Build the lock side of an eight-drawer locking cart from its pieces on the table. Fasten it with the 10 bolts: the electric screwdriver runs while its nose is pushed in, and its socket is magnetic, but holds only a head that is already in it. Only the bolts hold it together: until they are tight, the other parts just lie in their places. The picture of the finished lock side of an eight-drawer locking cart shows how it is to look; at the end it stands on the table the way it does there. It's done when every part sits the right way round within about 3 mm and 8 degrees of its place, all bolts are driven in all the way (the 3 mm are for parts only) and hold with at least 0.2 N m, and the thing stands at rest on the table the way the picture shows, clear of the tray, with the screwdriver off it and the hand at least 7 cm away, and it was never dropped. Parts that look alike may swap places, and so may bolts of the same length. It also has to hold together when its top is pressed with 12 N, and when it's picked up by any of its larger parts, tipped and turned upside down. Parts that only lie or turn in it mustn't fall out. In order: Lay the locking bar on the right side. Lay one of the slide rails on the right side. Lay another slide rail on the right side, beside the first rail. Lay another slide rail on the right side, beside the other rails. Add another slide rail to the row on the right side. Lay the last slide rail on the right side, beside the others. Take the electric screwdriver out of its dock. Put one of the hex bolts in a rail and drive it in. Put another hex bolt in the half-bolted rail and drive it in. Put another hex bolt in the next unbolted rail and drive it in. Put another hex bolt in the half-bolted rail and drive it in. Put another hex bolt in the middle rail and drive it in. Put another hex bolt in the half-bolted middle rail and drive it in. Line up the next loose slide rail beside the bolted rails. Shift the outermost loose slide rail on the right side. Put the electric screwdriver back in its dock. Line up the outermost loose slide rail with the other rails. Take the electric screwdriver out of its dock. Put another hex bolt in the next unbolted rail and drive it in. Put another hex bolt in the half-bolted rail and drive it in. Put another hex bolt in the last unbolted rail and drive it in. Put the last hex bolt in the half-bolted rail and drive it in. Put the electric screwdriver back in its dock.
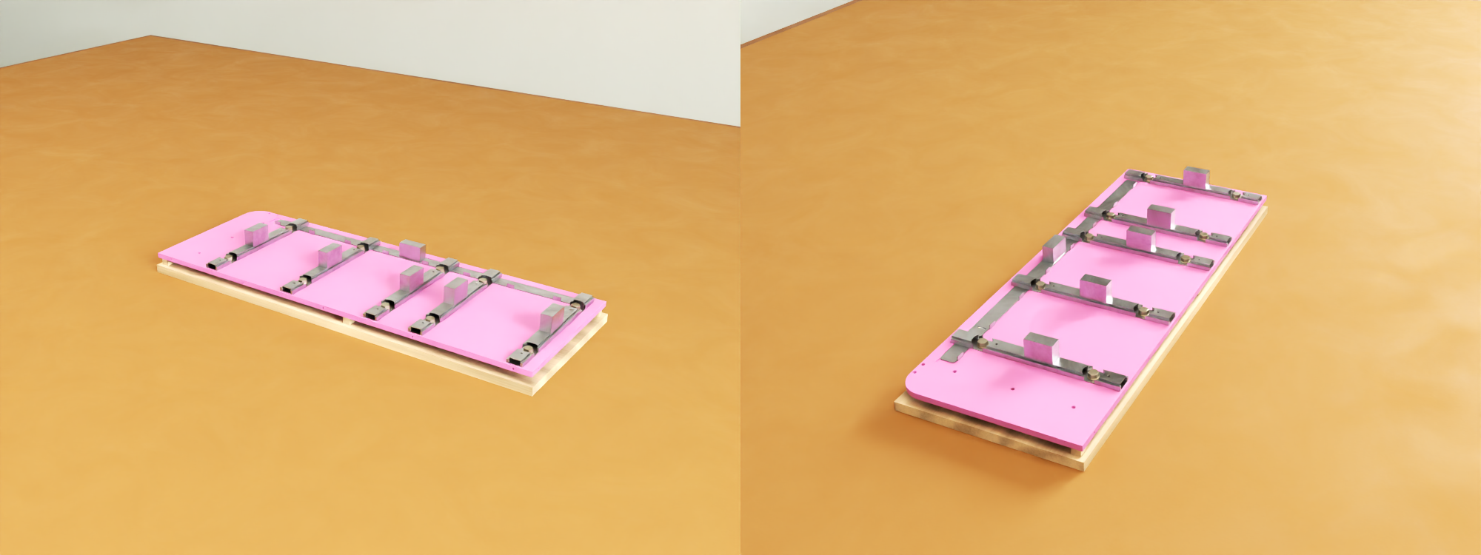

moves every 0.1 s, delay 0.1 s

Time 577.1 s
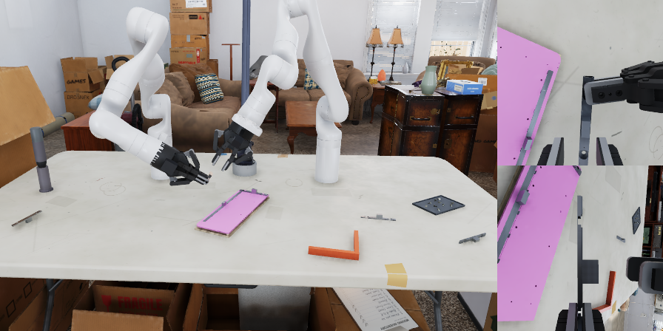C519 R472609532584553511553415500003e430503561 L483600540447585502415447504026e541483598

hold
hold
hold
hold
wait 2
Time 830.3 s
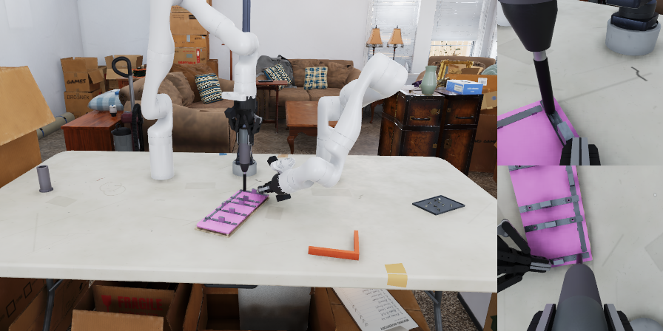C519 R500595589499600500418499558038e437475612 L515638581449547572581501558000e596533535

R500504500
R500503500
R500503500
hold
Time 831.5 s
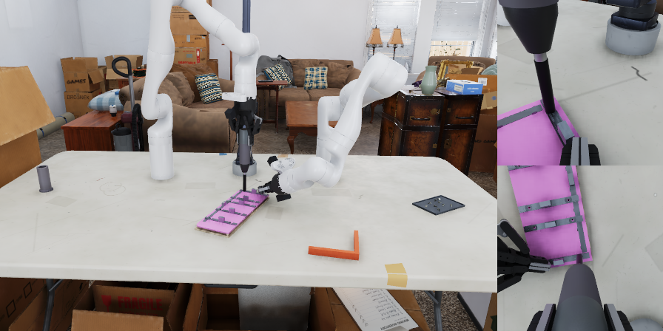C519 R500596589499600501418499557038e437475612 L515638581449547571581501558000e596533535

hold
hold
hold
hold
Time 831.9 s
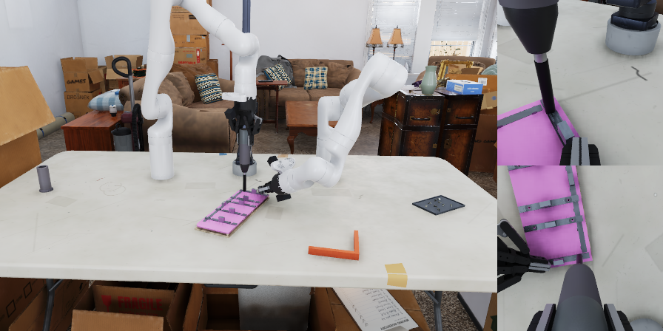C519 R500596589499600501418499557038e437475612 L515638581449547571581501558000e596533535

hold
R500503500
hold
hold
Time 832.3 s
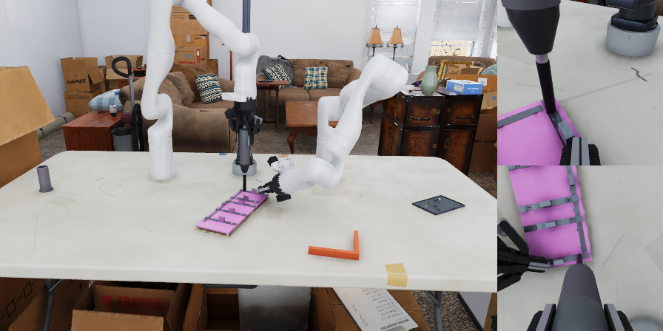C519 R500596589499600501418499557038e437475612 L515638581449547572582500558000e596534535

hold
hold
hold
hold
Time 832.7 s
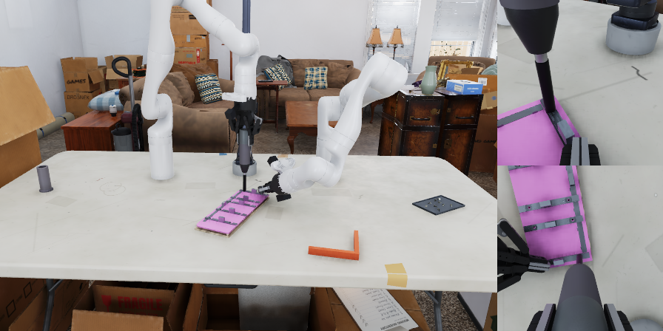C519 R500596589499600501418499557038e437475612 L515638581449548571581501558000e596533535

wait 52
R500501501
R499498501
R499496501
R499494500
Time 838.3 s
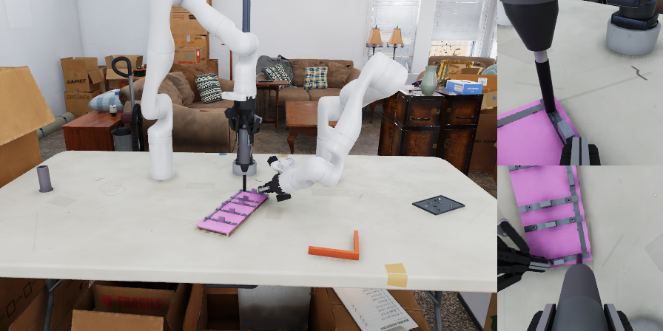C519 R500595589500600500418500557038e437475613 L515638581449548571581501558000e596533535

R500491500
R501487500
R502487501 L500503500499500499509
R503488503 L500499500
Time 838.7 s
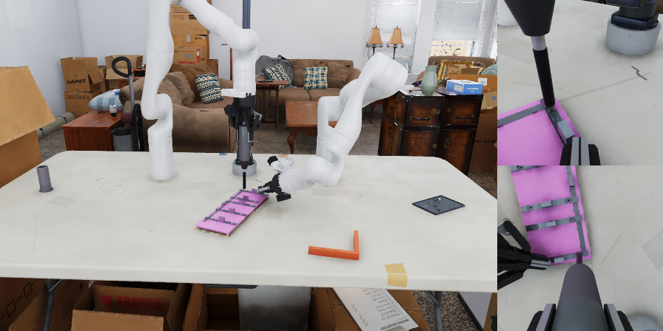C519 R500591589500600501418500558038e435474614 L515638581449548571581501558000e596533535

R502490504 L502490498
L506480493500500499500
L508478488501497496500
L509483486504494491500
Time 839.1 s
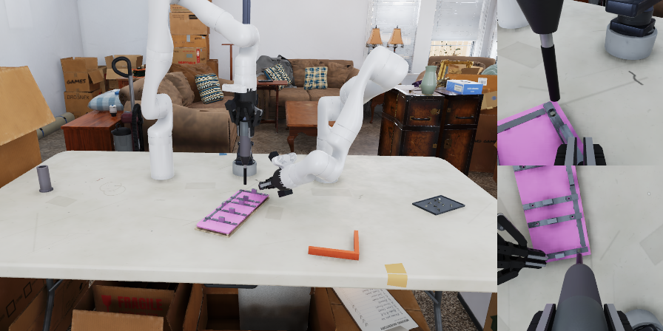C519 R500589590500600500418500557038e435474615 L516632579449549571581500559005e597529537

L510488485506491486504
L511489484506490485500
L512490486506489485500
L515492488506489485500
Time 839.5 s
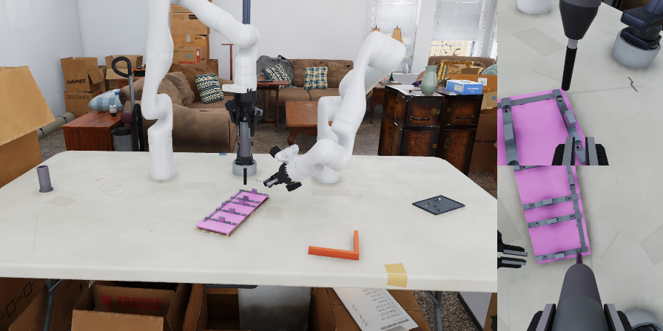C519 R500589590500600501418500557038e435474615 L522627572450554567568477569008e595517544

L517494489506489486500
L518495491505489486500
L520496493505488486500e494483513
L520496495505488486500
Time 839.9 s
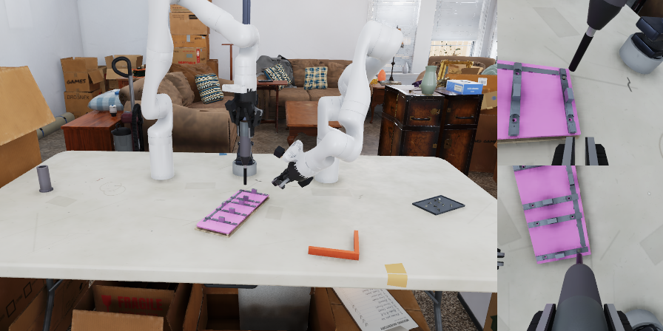C519 R500589590500600501418500557038e435474615 L529624568450559563549459577008e593509549

L521497496506488486500
L521498496506488486500
L522499497505488486500
L522499499505488487500
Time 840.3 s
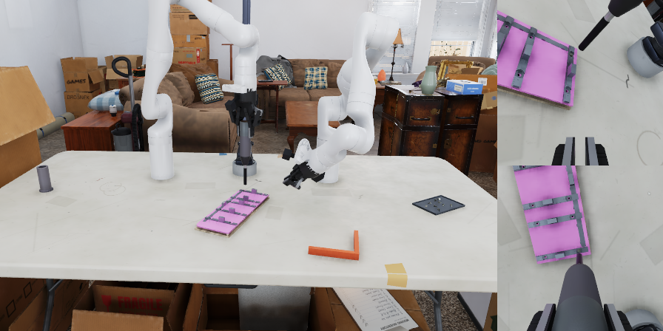C519 R500589590500600501418500557038e435474615 L538623566452564560525445580008e592504554

L521500500505487487500
L521500500505487487500
L521500500505487487500
L521501500505487487500
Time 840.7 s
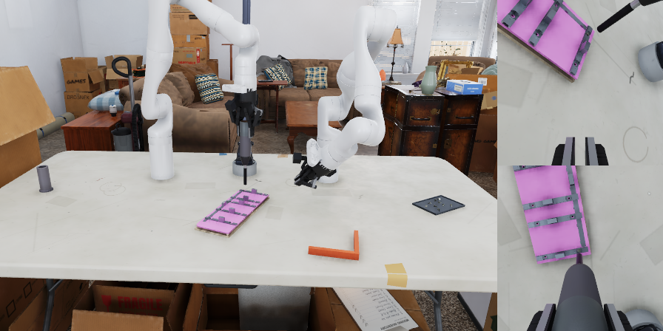C519 R500589590500600501418500557038e435474615 L546623566453568556502437578008e592500557

L521501500505486487500
L521499500505486488500
L522499500505486488500
L522499499505486488500
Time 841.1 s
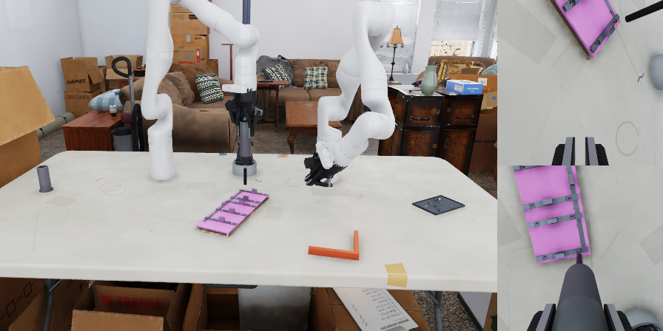C519 R500589590500600501418500557038e435474615 L557623566454573551471433569008e592496562

L521499499505486488500
L521499499504486488500
L521500499504485489500
L521500500504485489500
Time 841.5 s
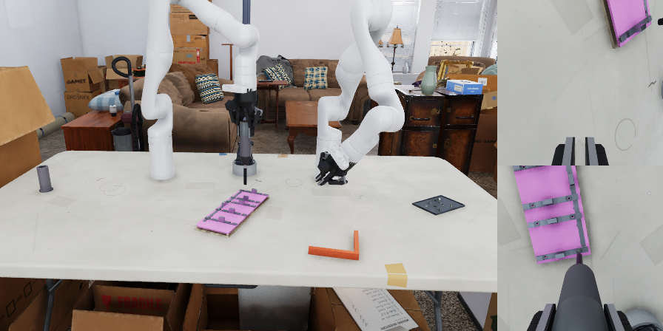C519 R500589590500600501418500557038e435474615 L566623566456577547447436555008e592493566

L522499500504485489500
L521498500504485489500
L522500501504484490500
L521500501504484490500
